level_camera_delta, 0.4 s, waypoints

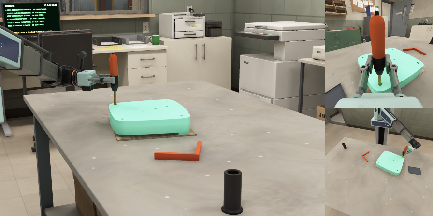R -191 310 1773, 96 -1 -29, -29 0 -96, 29. Base. Camera 473, 0 23 97, 100 1 0

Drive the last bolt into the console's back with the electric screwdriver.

R500503500500500501490 B500500500
